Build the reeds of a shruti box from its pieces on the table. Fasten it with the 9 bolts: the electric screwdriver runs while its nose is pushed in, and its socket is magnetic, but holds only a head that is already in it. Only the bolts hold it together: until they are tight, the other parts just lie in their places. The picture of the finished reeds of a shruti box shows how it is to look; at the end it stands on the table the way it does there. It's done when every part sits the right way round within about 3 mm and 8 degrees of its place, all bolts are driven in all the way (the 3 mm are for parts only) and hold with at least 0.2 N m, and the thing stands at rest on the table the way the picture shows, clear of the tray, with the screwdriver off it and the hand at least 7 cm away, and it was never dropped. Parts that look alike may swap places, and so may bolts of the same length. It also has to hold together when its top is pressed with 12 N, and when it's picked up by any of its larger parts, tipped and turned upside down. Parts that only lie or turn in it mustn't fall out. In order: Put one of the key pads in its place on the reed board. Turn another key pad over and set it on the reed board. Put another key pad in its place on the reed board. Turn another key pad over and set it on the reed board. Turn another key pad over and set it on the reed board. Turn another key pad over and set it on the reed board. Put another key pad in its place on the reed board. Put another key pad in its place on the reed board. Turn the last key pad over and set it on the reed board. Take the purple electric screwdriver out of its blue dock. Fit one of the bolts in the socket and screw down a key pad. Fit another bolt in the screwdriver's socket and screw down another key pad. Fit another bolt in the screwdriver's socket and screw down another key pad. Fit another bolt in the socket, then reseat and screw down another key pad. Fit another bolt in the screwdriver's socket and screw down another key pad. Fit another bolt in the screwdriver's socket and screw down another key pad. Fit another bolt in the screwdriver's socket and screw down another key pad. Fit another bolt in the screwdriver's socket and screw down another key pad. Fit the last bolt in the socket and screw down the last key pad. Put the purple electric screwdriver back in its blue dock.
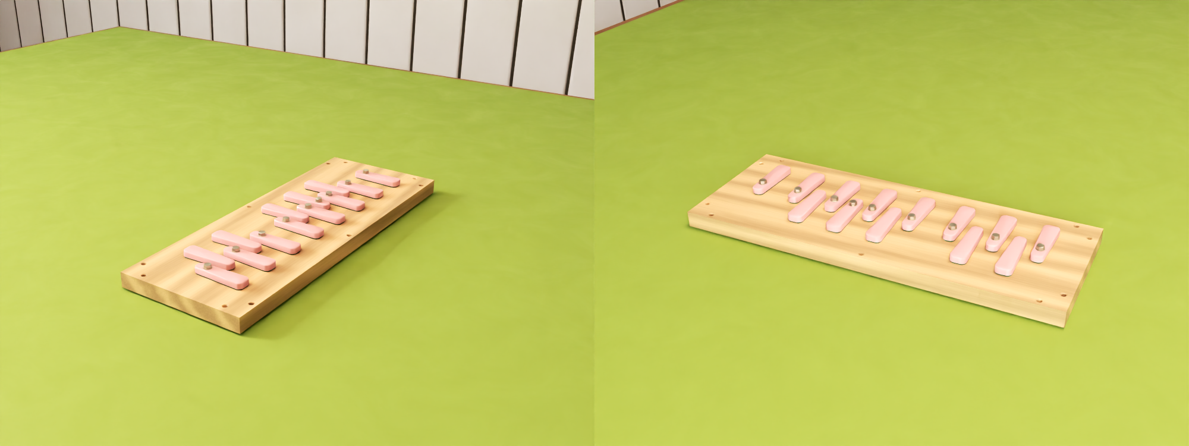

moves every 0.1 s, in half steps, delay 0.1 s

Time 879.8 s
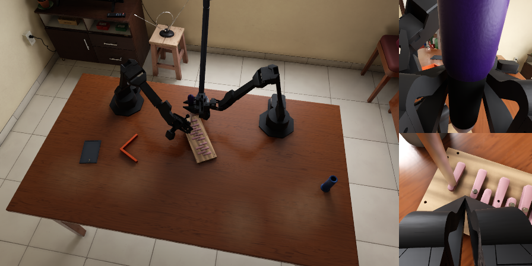C557 R488842489543582537570496429000 L479802498400496500500505600029

L499384497
L499378494501500516500
L498390496
L499402494
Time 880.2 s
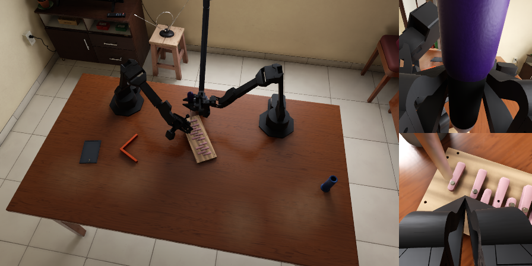C557 R488842489543582537570496429000 L479794498400496500500505600029

L501416496
L501424496503502514500
hold
hold
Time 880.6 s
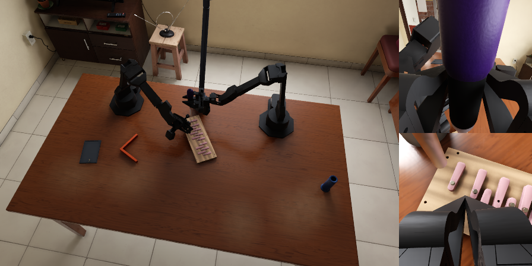C557 R488842489543582537570496429000 L479790498400497501501505600029

L501436496500498514500
L501438496
hold
hold
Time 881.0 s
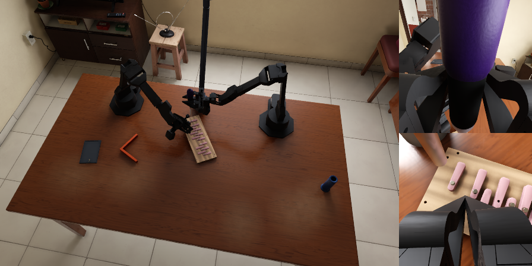C557 R488842489543582537570496429000 L478790498400497501501504600029

hold
hold
hold
hold
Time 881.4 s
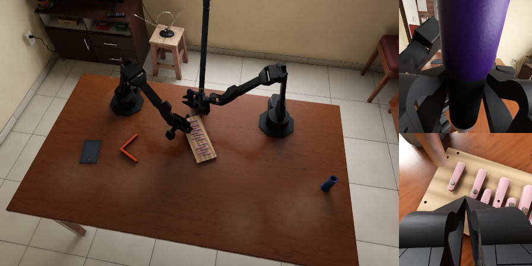C557 R488842489543582537570496429000 L478790498400497501501504600029

hold
hold
hold
hold
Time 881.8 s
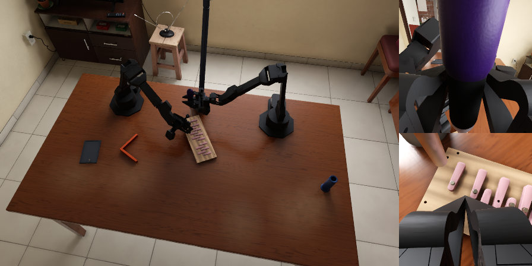C557 R488842489543582537570496429000 L478790498400497501501504600029

hold
hold
hold
hold
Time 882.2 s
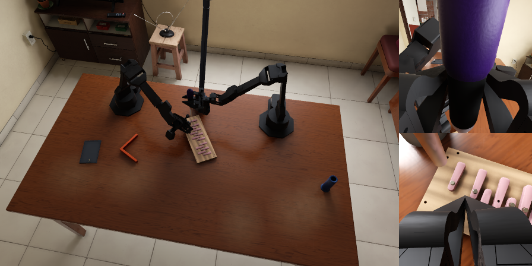C557 R488842489543582537570496429000 L478790498400497501501504600029

hold
hold
hold
hold
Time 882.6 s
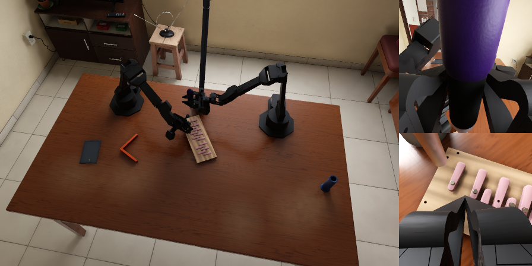C557 R488842489543582537570496429000 L478790498400497501501504600029

hold
hold
hold
hold
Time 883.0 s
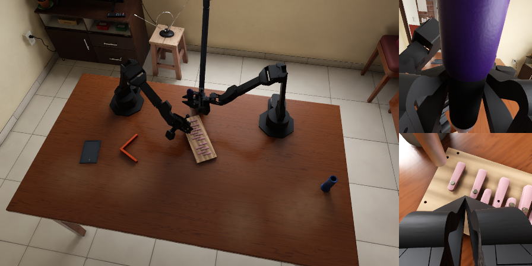C557 R488842489543582537570496429000 L478790498400497501501504600029

hold
hold
hold
hold
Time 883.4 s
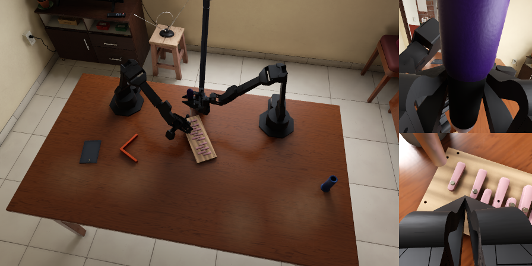C557 R488842489543582537570496429000 L478790498400497501501504600029

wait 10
R502484497497500498500
R503452485495502494500
R491424477493500493500
R474402470490498493500
R443410456486494495500
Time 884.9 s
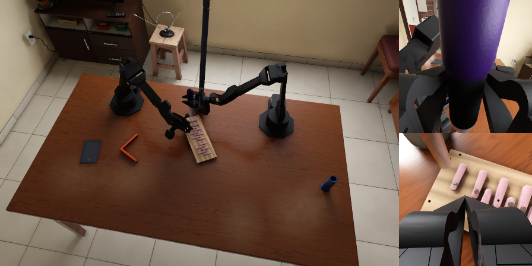C557 R486838489542583537571496430000 L478790498400497501501504600029

R406438445484490499506
R377464442481484504500
R360482443481484506500
R359486444480482508500
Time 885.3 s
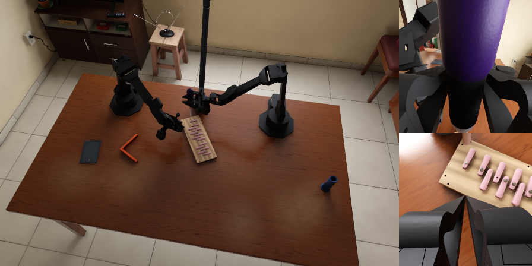C557 R469833481537586534576492436002 L478790498400497501501504600029

R359488444480482508505
R359488444480482508500
R358486441480484508500
R357484440480484508500
